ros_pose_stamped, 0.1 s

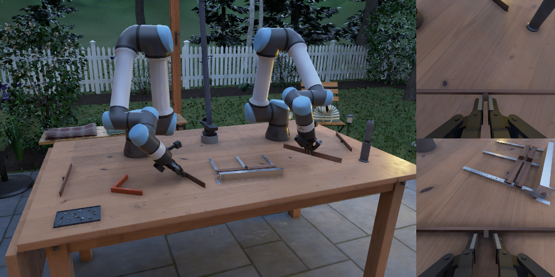R 416 -286 30, -23 61 -76, 93 35 1, 26. L 485 332 86, -25 43 -87, 87 50 0, 7. Camera 1639 -570 612, -90 31 -32, 32 95 1
right_pose: {position: {x: 0.4156, y: -0.2858, z: 0.0300}, orientation: {x: -0.532, y: -0.773, z: -0.199, w: 0.283}}
right_gripper: {position: 0.0259}
left_pose: {position: {x: 0.4854, y: 0.3322, z: 0.0864}, orientation: {x: -0.484, y: -0.837, z: -0.126, w: 0.222}}
left_gripper: {position: 0.0067}

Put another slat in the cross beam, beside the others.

right_pose: {position: {x: 0.4163, y: -0.2851, z: 0.0290}, orientation: {x: -0.533, y: -0.773, z: -0.199, w: 0.281}}
left_pose: {position: {x: 0.4769, y: 0.2920, z: 0.0983}, orientation: {x: -0.619, y: -0.768, z: -0.100, w: 0.128}}
left_gripper: {position: 0.0000}
